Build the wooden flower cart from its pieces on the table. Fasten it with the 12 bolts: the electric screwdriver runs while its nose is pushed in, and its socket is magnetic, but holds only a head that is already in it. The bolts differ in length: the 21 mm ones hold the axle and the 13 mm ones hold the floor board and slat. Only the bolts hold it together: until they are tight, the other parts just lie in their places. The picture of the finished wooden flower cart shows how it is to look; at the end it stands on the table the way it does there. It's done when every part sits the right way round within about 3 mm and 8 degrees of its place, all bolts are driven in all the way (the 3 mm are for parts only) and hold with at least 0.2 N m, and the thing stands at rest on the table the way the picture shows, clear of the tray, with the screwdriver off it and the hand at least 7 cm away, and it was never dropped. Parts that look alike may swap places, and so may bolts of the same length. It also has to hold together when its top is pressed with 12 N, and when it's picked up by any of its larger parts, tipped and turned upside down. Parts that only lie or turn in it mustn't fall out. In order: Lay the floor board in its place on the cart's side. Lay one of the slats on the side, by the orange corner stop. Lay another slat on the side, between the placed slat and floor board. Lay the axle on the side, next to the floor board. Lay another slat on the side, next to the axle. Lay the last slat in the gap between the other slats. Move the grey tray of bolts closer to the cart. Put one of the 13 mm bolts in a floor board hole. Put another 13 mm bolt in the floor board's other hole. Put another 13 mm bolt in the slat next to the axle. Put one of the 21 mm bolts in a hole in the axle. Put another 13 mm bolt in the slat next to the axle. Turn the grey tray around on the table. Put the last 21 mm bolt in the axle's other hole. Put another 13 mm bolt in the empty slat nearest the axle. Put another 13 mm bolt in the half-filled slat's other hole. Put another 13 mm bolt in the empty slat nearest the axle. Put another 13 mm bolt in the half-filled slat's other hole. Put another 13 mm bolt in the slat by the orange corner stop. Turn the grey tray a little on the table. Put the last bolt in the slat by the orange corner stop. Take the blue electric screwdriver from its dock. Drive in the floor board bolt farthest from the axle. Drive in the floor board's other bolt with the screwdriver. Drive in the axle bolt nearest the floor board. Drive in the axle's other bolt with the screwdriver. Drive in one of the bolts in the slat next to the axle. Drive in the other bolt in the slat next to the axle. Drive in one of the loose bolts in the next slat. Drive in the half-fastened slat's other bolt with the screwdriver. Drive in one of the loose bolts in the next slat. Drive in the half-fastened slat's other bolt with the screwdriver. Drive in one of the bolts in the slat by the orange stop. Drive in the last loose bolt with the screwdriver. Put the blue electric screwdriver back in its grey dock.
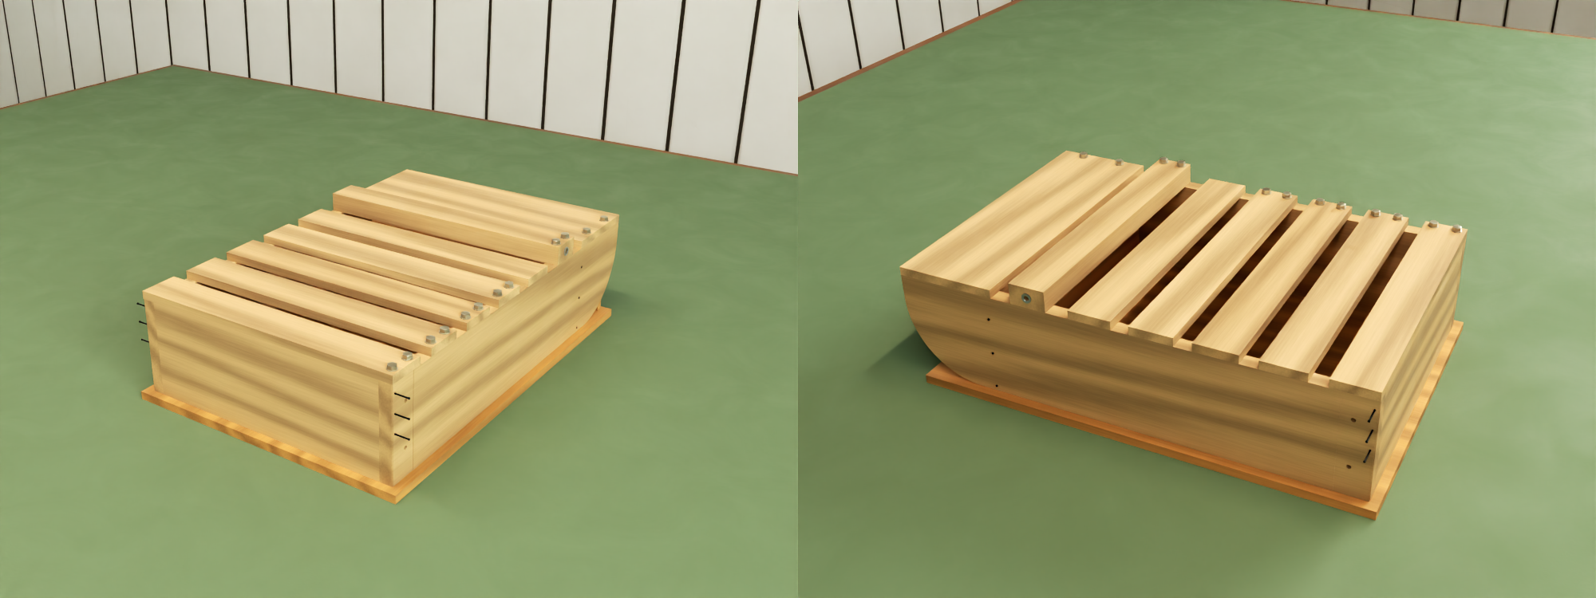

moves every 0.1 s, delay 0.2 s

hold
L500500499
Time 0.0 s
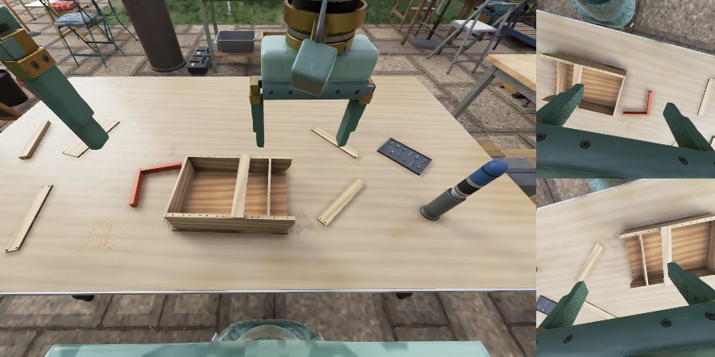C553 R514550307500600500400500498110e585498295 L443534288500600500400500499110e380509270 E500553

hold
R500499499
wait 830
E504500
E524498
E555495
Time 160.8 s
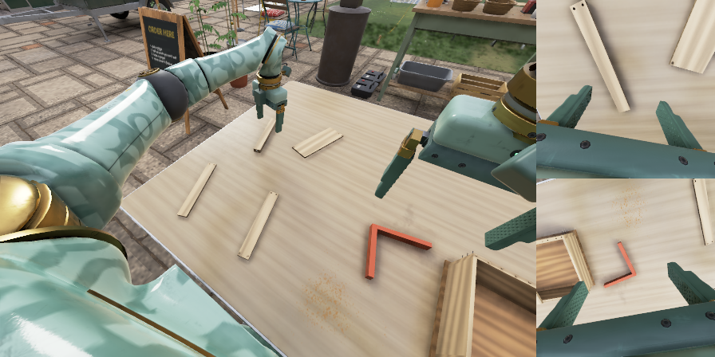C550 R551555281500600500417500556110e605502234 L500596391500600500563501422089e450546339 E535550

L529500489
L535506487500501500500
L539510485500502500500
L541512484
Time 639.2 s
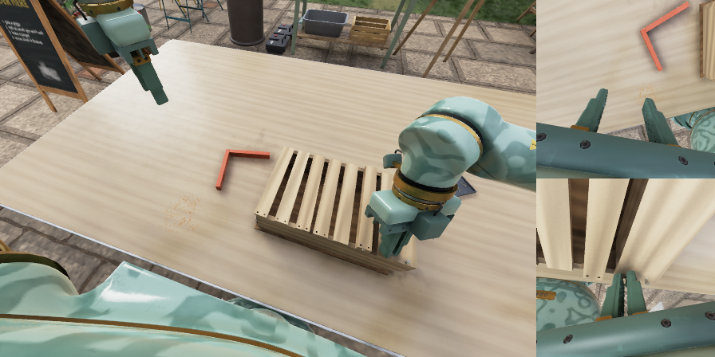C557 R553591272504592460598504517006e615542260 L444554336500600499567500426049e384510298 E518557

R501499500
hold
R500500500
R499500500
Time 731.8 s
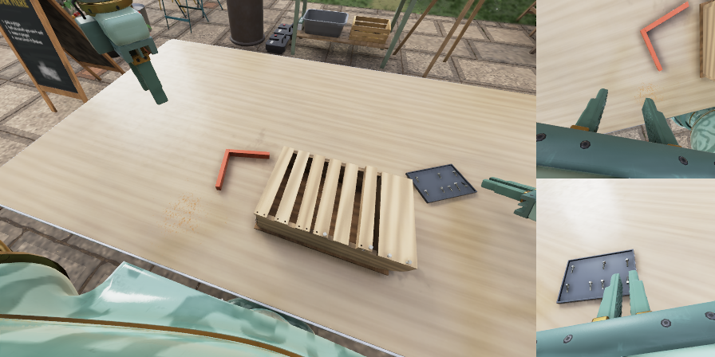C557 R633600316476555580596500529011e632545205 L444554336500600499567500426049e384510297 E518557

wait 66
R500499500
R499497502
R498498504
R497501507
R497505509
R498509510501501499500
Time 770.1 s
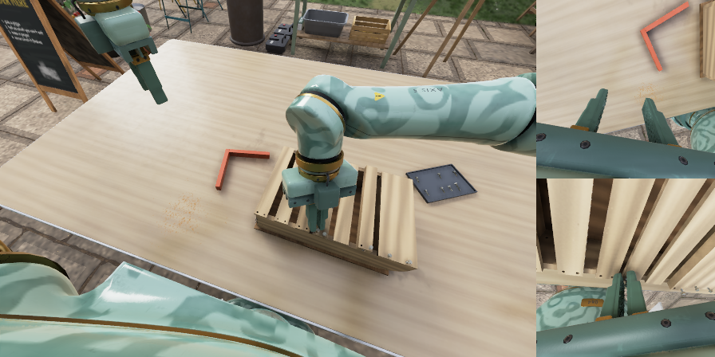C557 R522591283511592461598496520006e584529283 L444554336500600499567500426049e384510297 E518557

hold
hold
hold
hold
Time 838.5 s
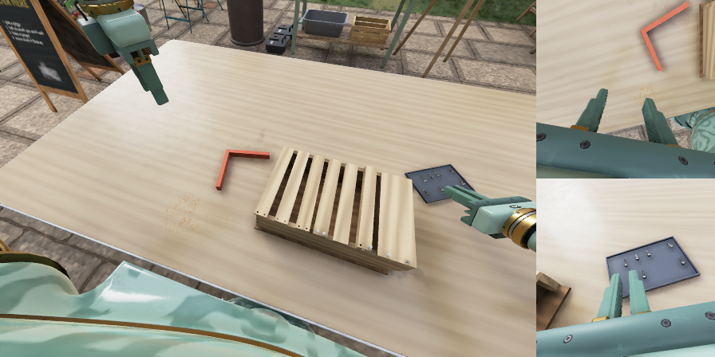C557 R610603308491554583599500511011e633545198 L446558334500600499567500425049e385513296 E518557

R497500522
R498505525
R498510522
R498511517
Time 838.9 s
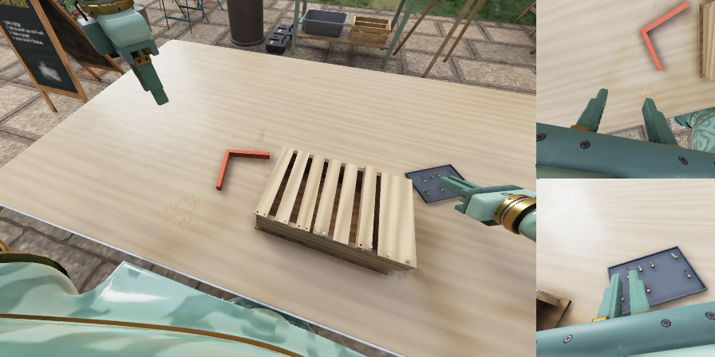C557 R609603317491555583599500511011e633549205 L446558334500600499567500425049e385513296 E518557

R499509510
R500506504
R500503501
hold
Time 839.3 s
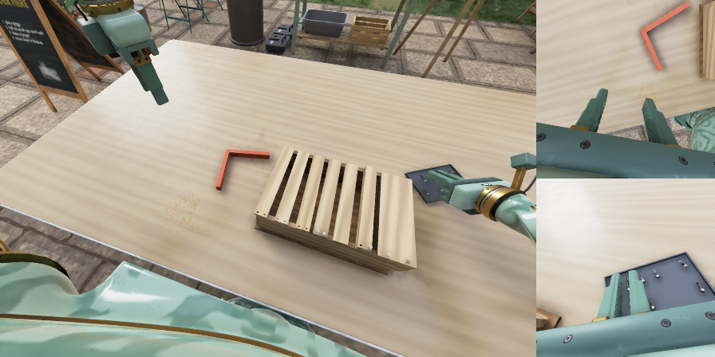C557 R608607322491554583599500511011e632553210 L446558334500600499567500425049e385513296 E518557

hold
hold
R500500499
hold
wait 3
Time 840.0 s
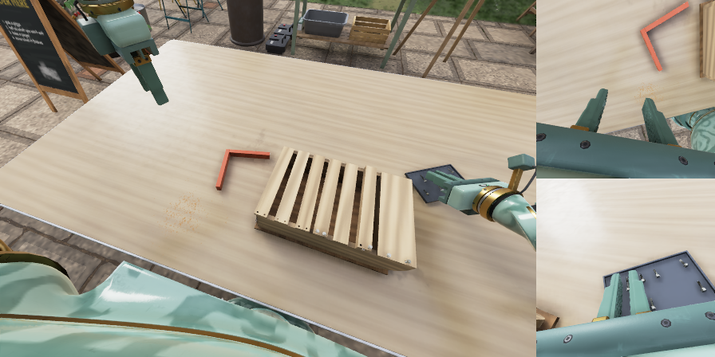C557 R608608322491554583599500511011e632553211 L446558334500600499567500425049e385513296 E518557

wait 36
R500502500
R500505500
R500507500500499500500
R499509500
R499508500
R500506500
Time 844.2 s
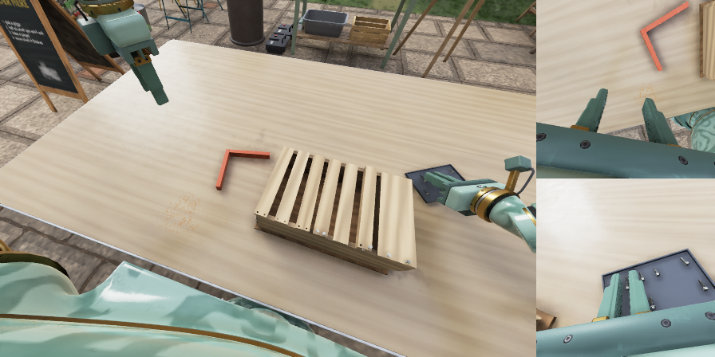C557 R608610322491554583599500511011e632555211 L446558334500600499567500425049e385513296 E518557

R500504500
R500502500e499506499
hold
hold
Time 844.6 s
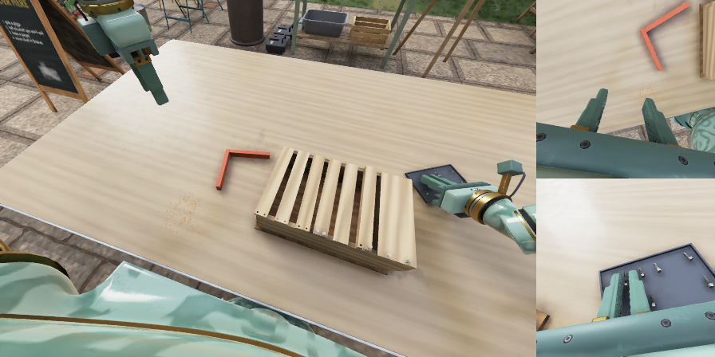C557 R608613323490554583599500512011e631557211 L446558334500600499567500425049e385513296 E518557

hold
R500500500500500499496
R500500500
R500500499500500500497
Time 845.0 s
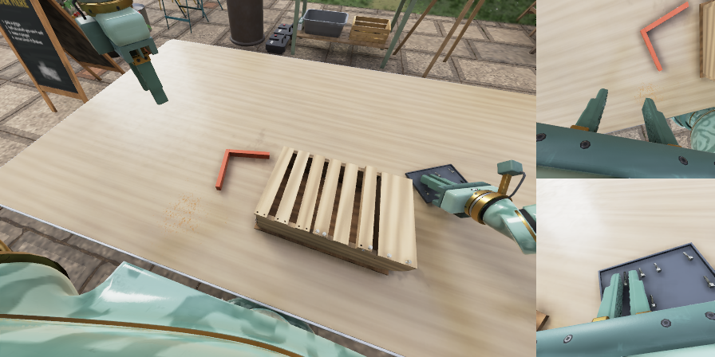C557 R607610325490554583599500512009e630554214 L444554336500600499567500426049e384510297 E518557

hold
hold
hold
hold
R500500500
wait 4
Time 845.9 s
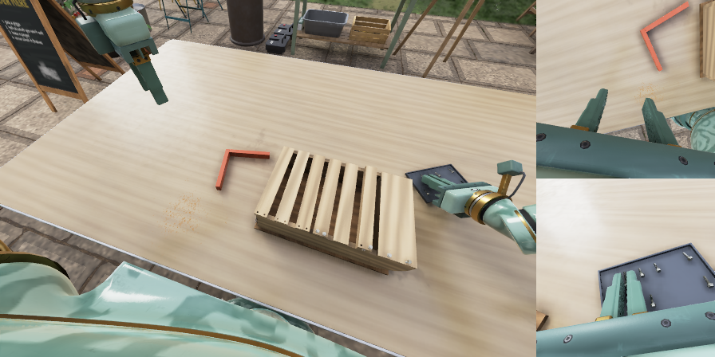C557 R607610325490554583599499512006e630554214 L444554336500600499567500426049e384510298 E518557

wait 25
R500498500
R499496500
R498490500499500500500
R495484498497500499500e501495498
R490478494494500498500
R484473489491500497500
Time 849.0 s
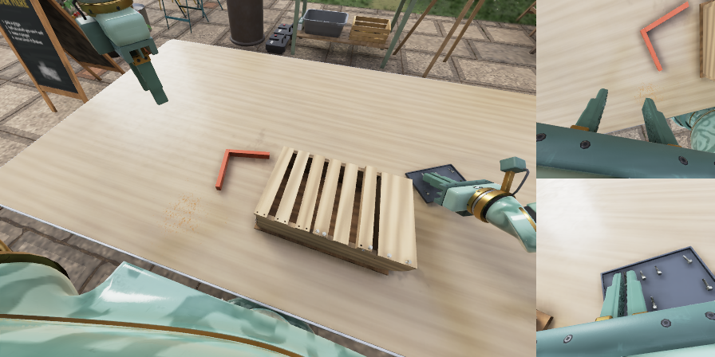C557 R606606325491556582599499512006e631552213 L444554336500600499567500426049e384510297 E518557

R478470484487499496500
R473471478483498495500
R469472475480498494500
R465474476479498494500e500484530
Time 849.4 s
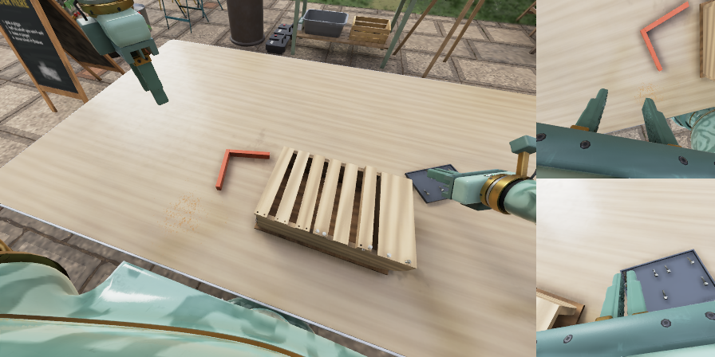C557 R599597316494571571599495513006e633549212 L446558334500600499567500425049e385513296 E518557

R463476476478498494500
R463478475476498493500
R461480473475497494500
R460482471474497494500
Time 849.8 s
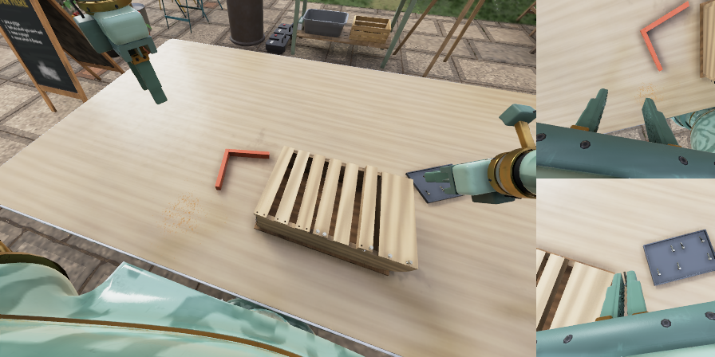C557 R582583307500589545598491518006e631539228 L444554336500600499567500426049e384510297 E518557

R461485470474497494500
R461489468473497494500
R460493467473497495500
R459496468473497496500
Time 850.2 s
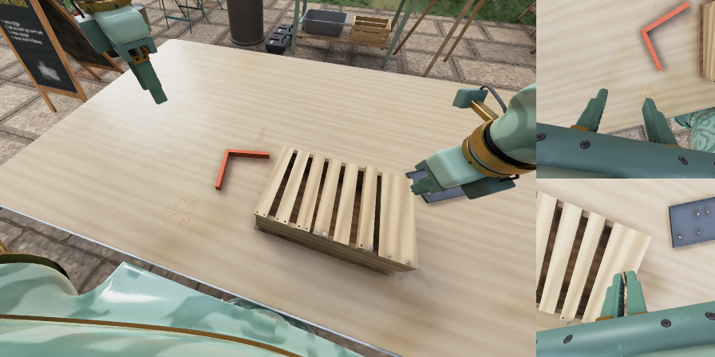C557 R566578294507599509596491526006e622530250 L444554336500600499567500426049e384510297 E518557

R460500470473497497500
R462505472475497497500
R468510477479498498500
R476513483484499499500
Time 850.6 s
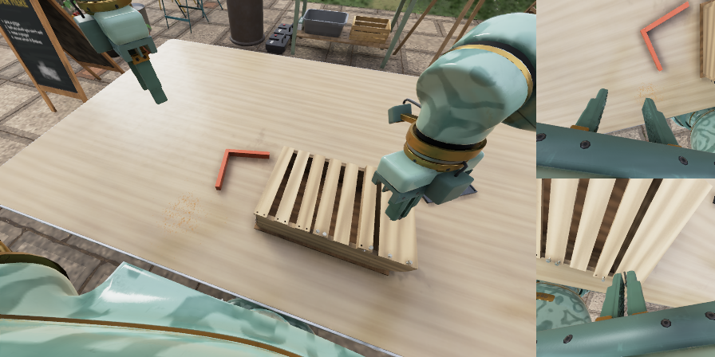C557 R549578281513595472594497533006e608528268 L444554336500600499567500426049e384510297 E518557

R485514488490499499500
R492512493495500500500
R497509497
R499506499500500500500
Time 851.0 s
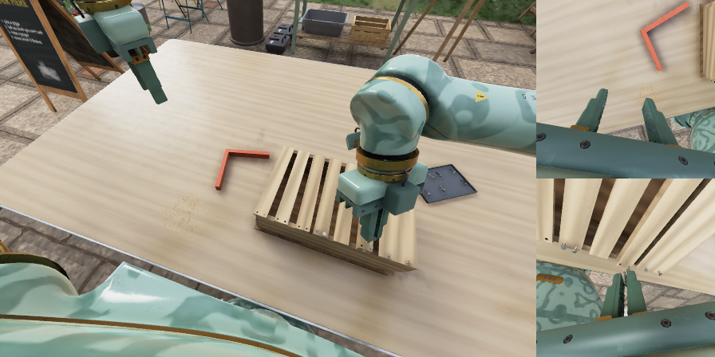C557 R542583276515589456594501534006e601534274 L444554335500600499567500426049e384510297 E518557

R499503500
hold
hold
hold
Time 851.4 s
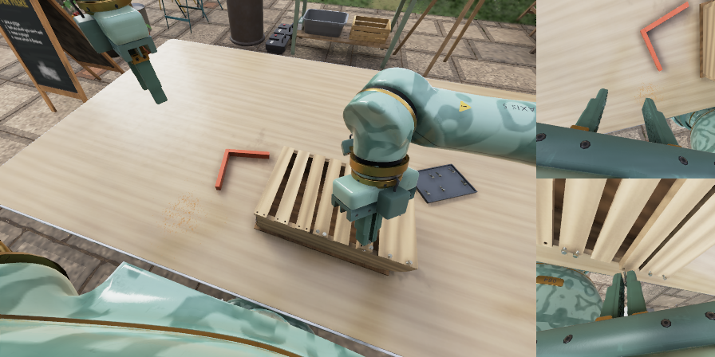C557 R541585276515589456594501534006e601535274 L444554336500600499567500426049e384510297 E518557

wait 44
R499501500
R499503501
R499503500
R499502499
hold
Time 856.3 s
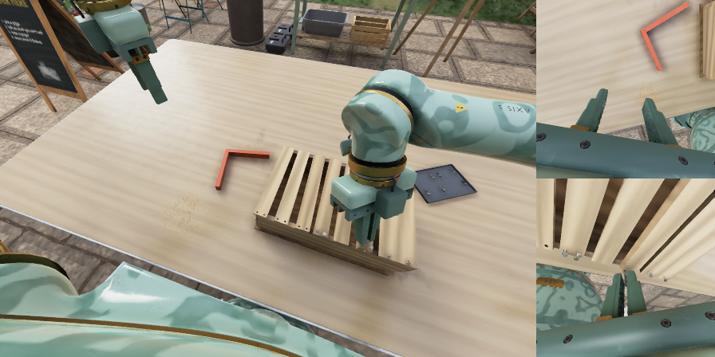C557 R541586276515589456594501534006e600535274 L444554336500600499567500426049e384510297 E518557

R500501498
hold
R499501498
R500501498
hold
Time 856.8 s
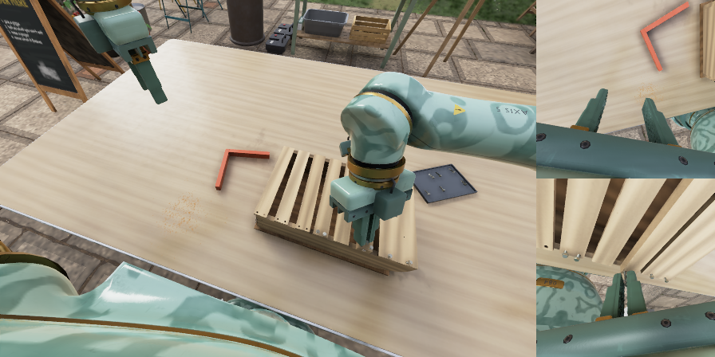C557 R541586276515589456594501534006e600536274 L444554336500600499567500426049e384510297 E518557

hold
R500502499
hold
R499502500
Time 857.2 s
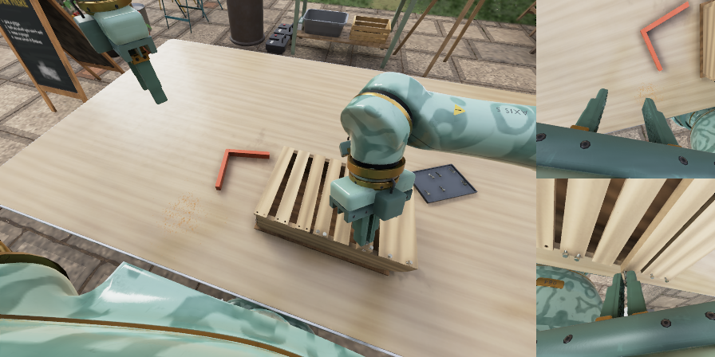C557 R541586276515589456594501534006e600536274 L444554335500600499567500426049e384510297 E518557

R500503500
hold
hold
R500504499
hold
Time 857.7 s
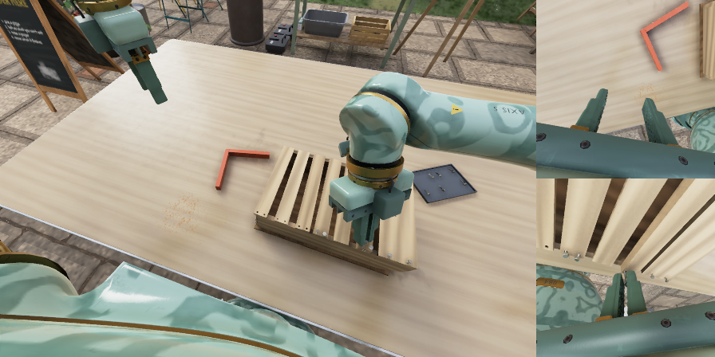C557 R541586276515588456594501535006e600536275 L444554336500600499567500426049e384510297 E518557

hold
hold
hold
hold
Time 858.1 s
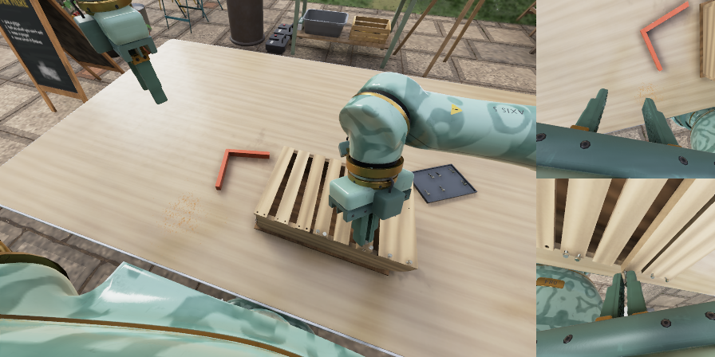C557 R541586276515588456594501534006e600536275 L444554336500600499567500426049e384510297 E518557

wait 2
R500503500
R500501499
R500500499
R500498499
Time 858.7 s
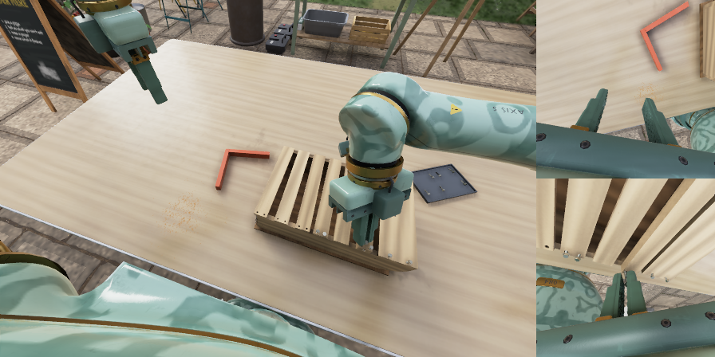C557 R541586276515588456594501535006e600536275 L444554336500600499567500426049e384510297 E518557

R500497499
R500497499
R500498500
hold
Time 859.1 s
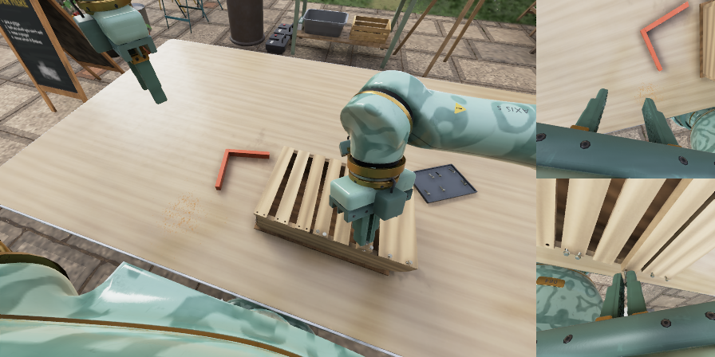C557 R541585275515589456594501534006e600535274 L444554335500600499567500426049e384510297 E518557

hold
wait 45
R501501500
R501502501
R500502500
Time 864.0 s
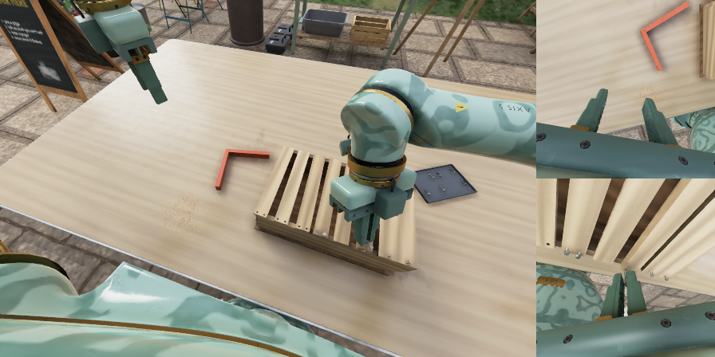C557 R541585276515589456594501535006e600535274 L444554336500600499567500426049e384510297 E518557

R500501499
hold
R501500499
hold
